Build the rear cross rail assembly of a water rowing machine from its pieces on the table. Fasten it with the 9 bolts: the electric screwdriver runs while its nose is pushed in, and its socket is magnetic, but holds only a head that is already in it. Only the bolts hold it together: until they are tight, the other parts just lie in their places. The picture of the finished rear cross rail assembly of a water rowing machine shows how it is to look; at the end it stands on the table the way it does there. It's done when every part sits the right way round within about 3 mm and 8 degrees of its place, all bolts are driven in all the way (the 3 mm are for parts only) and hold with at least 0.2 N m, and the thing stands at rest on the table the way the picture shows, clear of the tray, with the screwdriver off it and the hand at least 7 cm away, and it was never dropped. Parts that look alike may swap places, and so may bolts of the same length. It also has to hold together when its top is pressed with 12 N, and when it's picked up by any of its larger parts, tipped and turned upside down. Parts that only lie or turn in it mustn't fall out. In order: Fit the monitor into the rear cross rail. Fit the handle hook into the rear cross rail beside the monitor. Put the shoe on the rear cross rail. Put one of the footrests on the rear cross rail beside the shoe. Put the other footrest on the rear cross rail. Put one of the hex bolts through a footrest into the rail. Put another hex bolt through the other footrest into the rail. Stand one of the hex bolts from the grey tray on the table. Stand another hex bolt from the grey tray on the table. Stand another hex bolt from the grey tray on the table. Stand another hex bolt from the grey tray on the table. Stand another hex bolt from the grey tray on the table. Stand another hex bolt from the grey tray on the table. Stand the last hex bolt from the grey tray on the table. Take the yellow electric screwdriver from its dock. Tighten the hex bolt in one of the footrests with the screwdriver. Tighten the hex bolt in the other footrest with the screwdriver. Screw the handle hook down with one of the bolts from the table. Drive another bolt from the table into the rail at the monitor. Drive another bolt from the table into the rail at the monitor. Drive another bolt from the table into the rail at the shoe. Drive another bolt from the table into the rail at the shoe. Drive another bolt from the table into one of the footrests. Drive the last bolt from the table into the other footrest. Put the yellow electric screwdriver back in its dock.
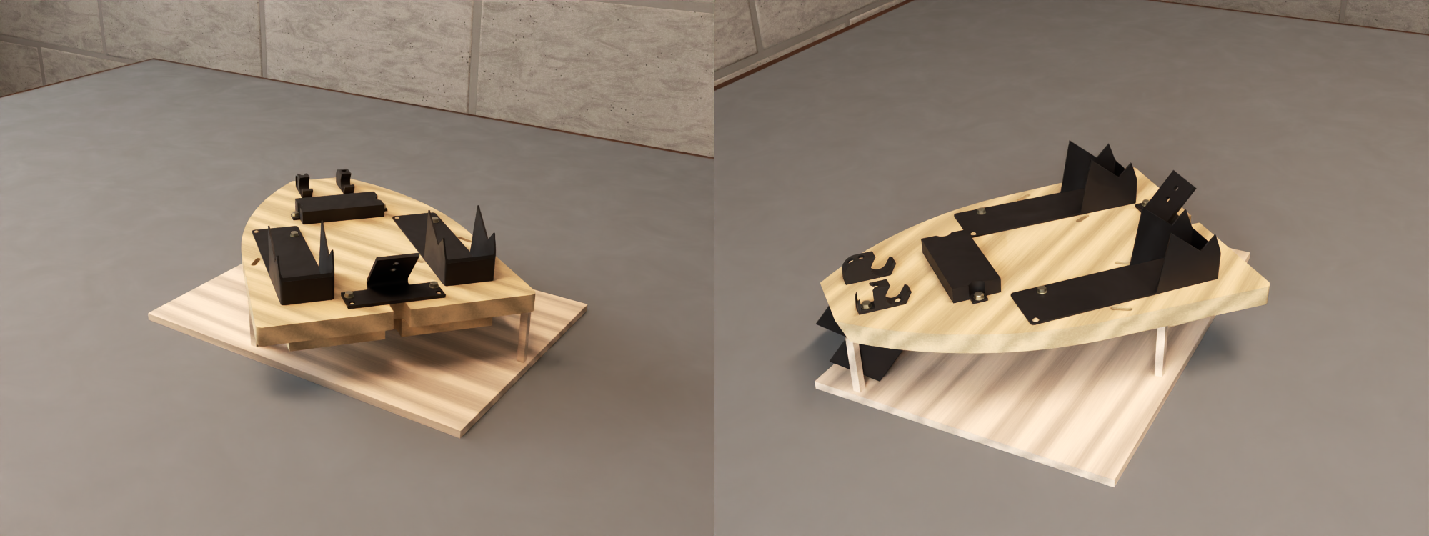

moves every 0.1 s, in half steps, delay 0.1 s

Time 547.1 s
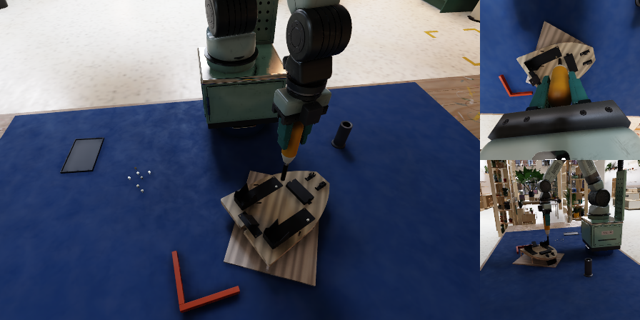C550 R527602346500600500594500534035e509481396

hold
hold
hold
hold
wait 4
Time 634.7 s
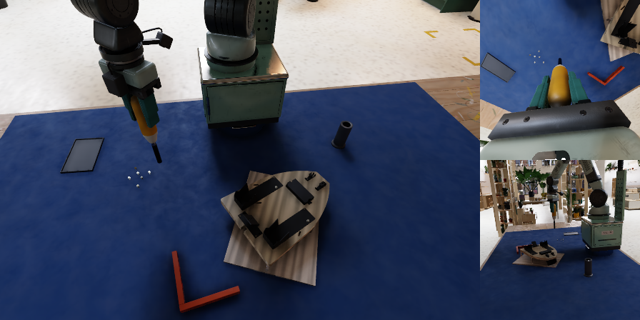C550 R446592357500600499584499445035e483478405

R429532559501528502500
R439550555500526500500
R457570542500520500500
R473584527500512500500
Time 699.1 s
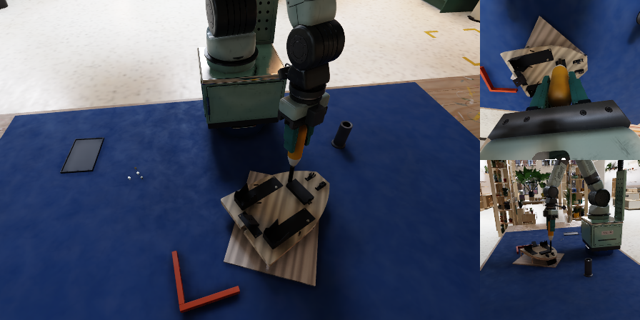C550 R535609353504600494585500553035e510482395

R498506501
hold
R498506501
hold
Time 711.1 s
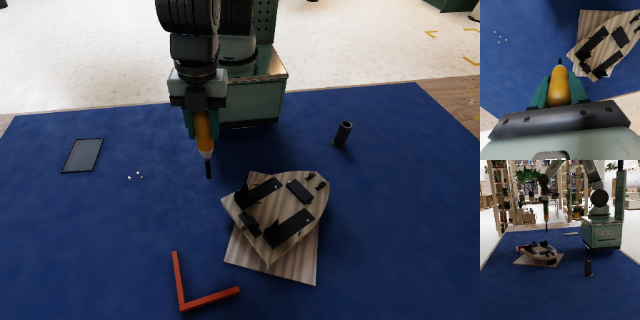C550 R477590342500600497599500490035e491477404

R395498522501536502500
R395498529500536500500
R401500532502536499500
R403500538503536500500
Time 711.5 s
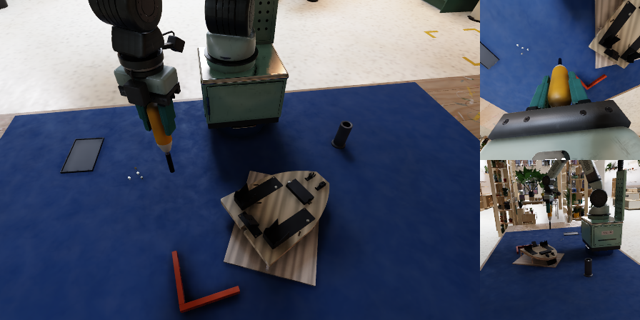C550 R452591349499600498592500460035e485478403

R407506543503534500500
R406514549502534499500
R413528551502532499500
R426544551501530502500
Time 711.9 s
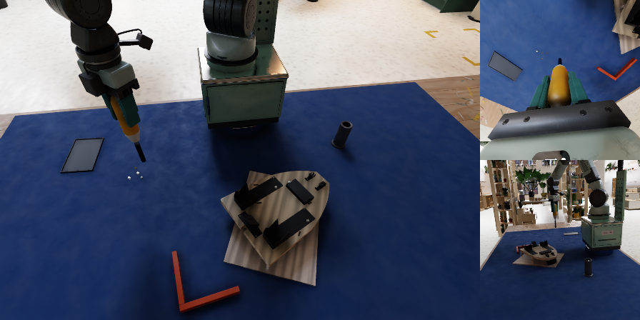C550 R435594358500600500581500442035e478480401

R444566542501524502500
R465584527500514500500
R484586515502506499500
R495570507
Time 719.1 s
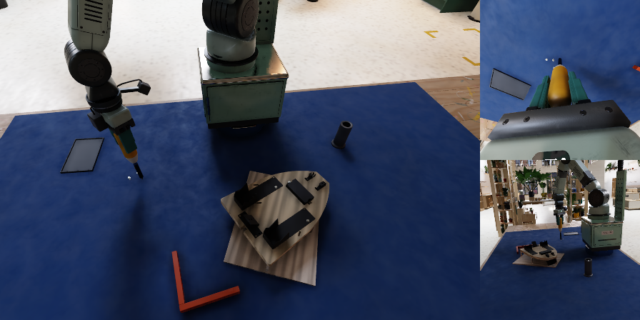C550 R428622365500600501574500432035e462493387

R500500500
R500500500
R500500500
R500500500
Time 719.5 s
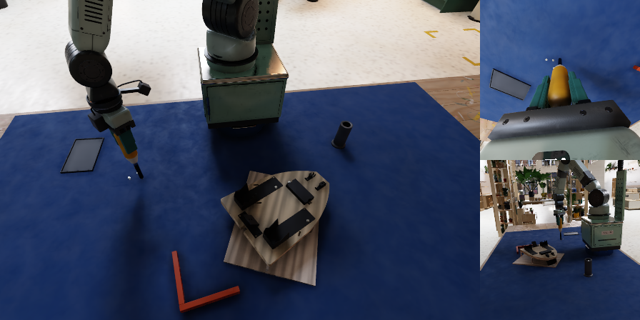C550 R428623365500600501574500432035e462493387

hold
hold
hold
hold
hold
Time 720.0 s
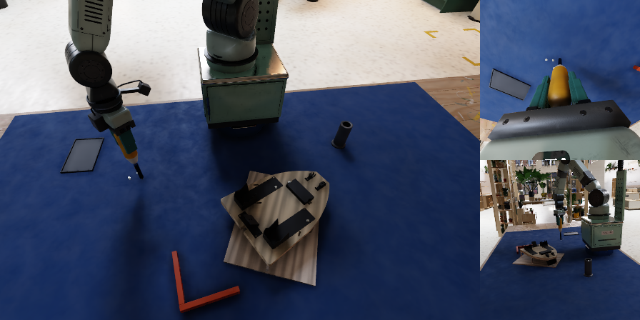C550 R428623365500600501574500432035e462493387

hold
hold
hold
hold
hold
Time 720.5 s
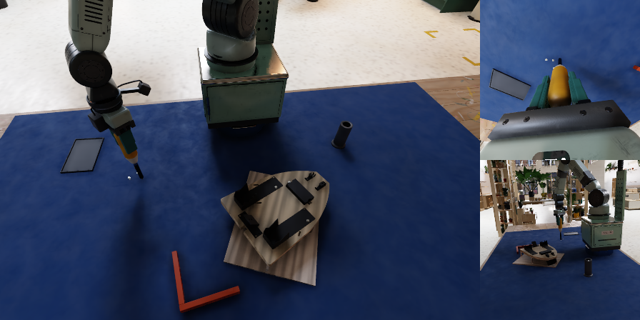C550 R428623365500600501574500432035e462493387

hold
hold
hold
hold
hold
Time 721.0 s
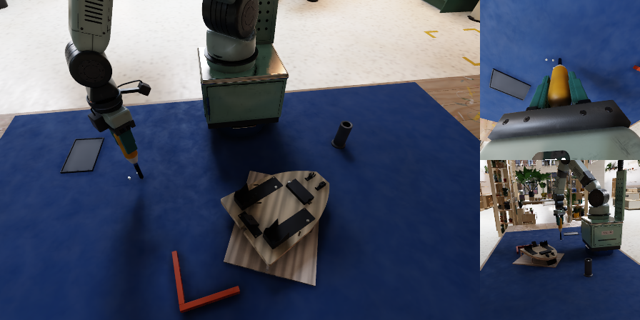C550 R428623365500600501574500432035e462493387

hold
R500500500
hold
hold
hold
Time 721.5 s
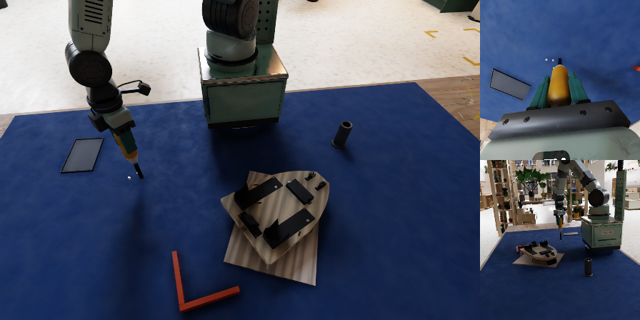C550 R428623365500600501574500432035e462493387

hold
R500498500
R503484498
R507466492500496500500
R523454471500488500500
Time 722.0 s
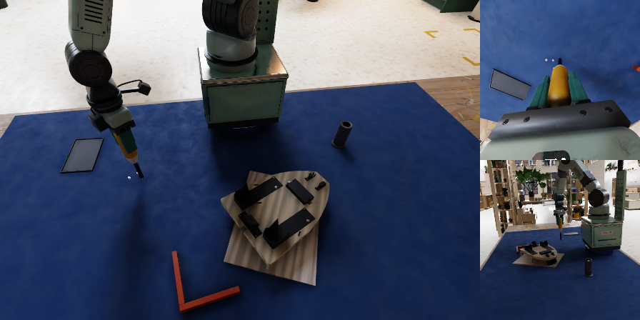C550 R428621365500600501574500433035e464491388

R545450447500480500500
R560454435500476500500
R568460434500474500500
R573464437500472500500
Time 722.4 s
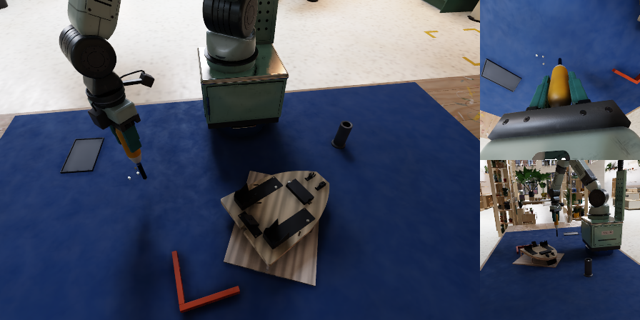C550 R438611354500600501583501444035e474487388

R579464438499470498500
R584464442497472500500
R582466448498474501500
R587466452500474500500
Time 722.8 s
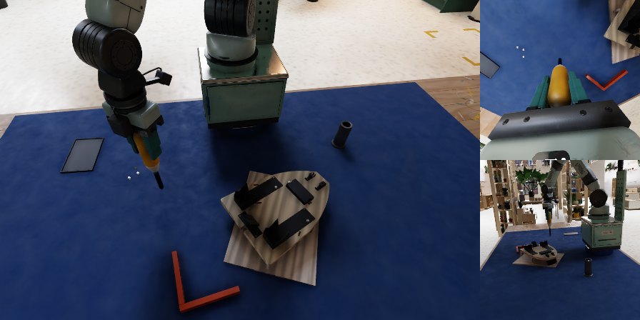C550 R455604341500600500593500462035e484485389

R589466455499472498500
R590468459499472498500
R593468463500472500500
R595466469500474500500
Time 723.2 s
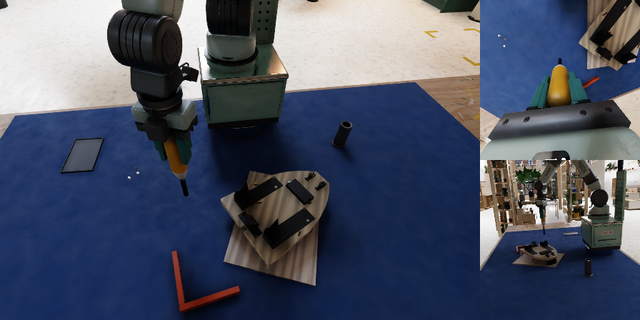C550 R476596331500600500599500484035e491483390

R597468474500474500500
R598474482499474498500
R598484486499474498500
R578512489500478500500
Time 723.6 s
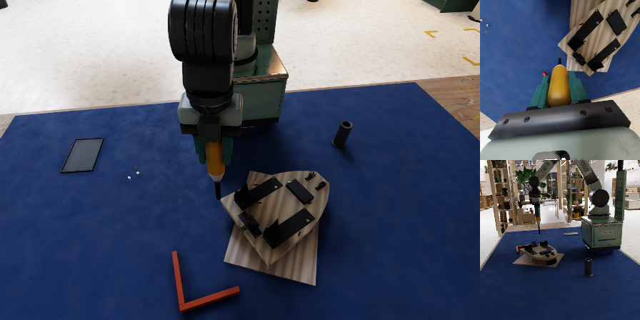C550 R495591327500600500600500501035e498482392

R552546495500486500500
R524560499
R508554501
R500536500500500500500
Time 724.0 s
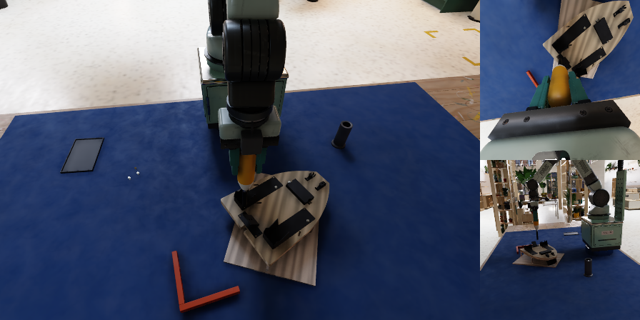C550 R505601326500600499599500510035e501486385

R500518500
R500506500
R500504500
hold
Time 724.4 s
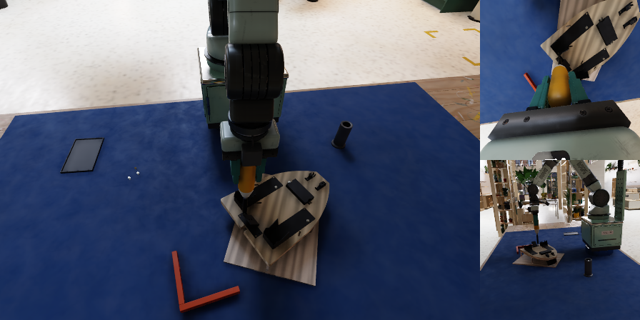C550 R505605326500600499599500510035e501488383

hold
hold
hold
hold
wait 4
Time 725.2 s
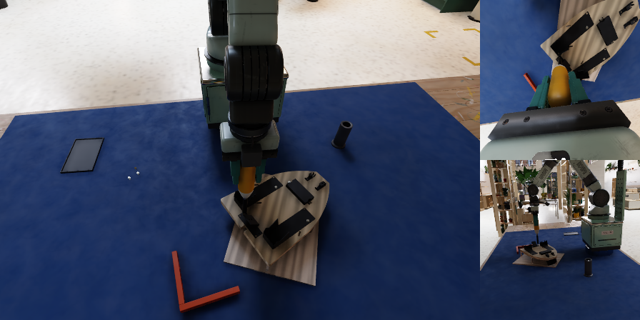C550 R505605326500600499599500510035e501488383

hold
hold
hold
hold
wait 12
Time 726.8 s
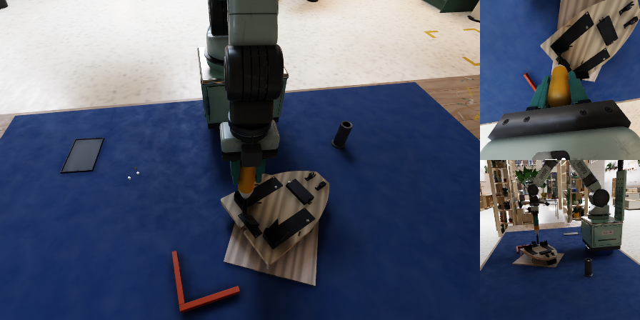C550 R505605326500600499599500510035e501488383

hold
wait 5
R500500500
R500502503501500502500
R500504503502500503500
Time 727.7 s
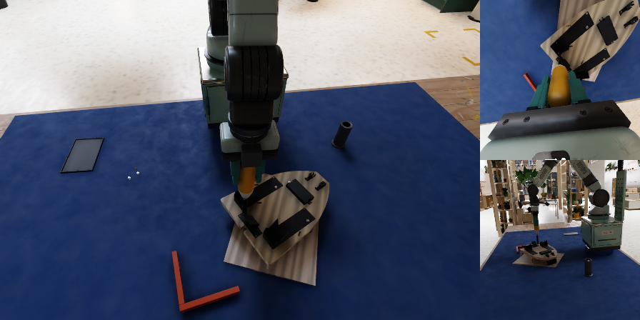C550 R505605326500600500599500510035e501488383

hold
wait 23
R500500500
R500502500
R500502500
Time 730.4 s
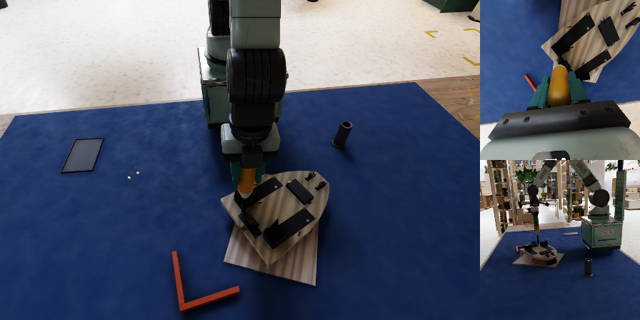C550 R505606326499600500599501510035e502488382

R500502500
R500504500
R500504500
hold
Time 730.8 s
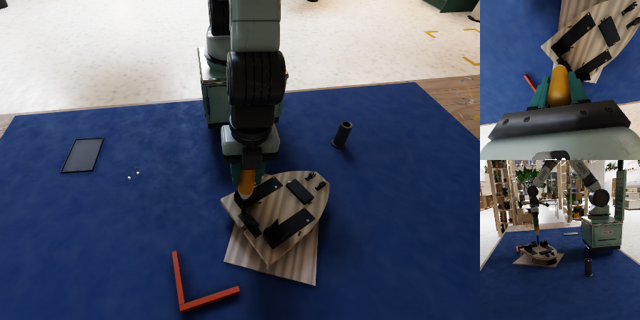C550 R505607326499600500599501510035e502489381

hold
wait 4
R500500500
R500504500
R500508500
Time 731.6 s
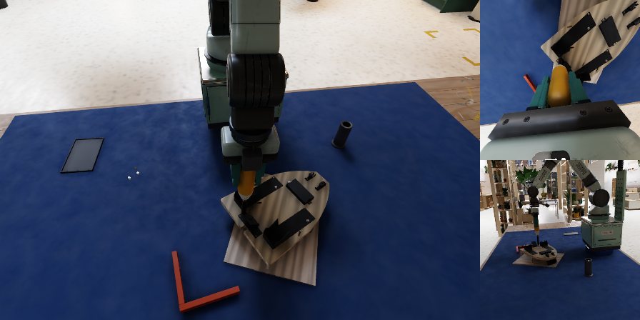C550 R505608326499600501599501510035e502489381

R500510500
hold
hold
hold
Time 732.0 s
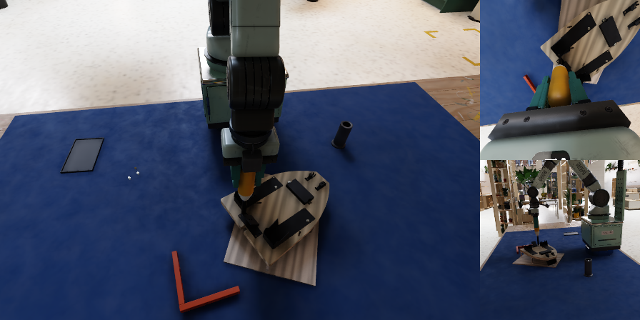C550 R505608326499600501599501510035e502489381

R498506501
hold
R500508500
hold
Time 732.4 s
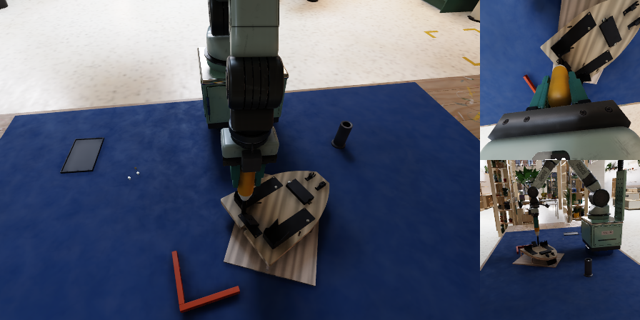C550 R505609326499600501599501510035e502489381

R500506500
hold
hold
R500508500
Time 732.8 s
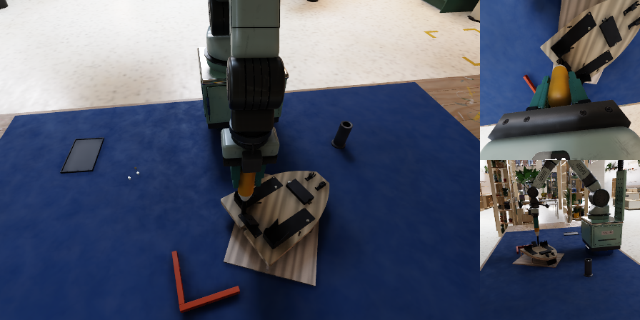C550 R505609326499600501599501510035e502490381

hold
hold
hold
hold
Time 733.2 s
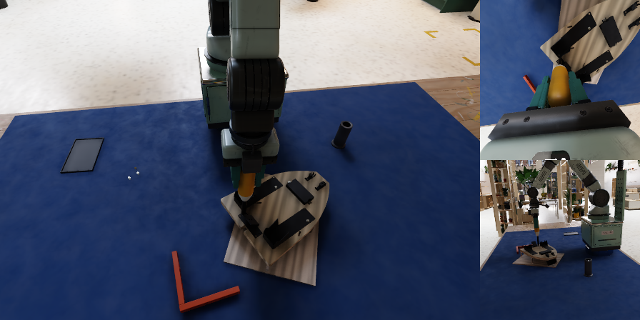C550 R505609326499600501599501510035e502490380

hold
hold
R498508501
hold
